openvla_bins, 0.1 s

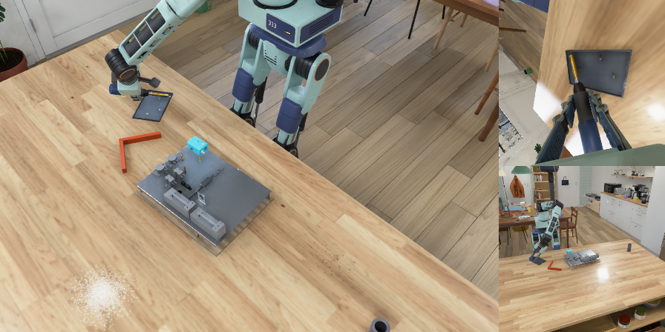R -378 -251 1467, -10 11 99, 5 99 -10, 29. Base. Camera 1765, 0 -66 -75

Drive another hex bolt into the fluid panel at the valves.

130 131 125 127 120 119 0 128 128 128
